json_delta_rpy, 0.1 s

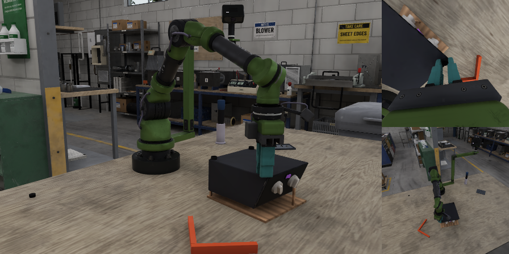R 482 -124 126, 0 -1 -100, 71 -71 1, 16. Camera 821 -805 378, -62 76 -20, 77 64 0

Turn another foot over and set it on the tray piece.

{"arm": {"grip": 0.28}}
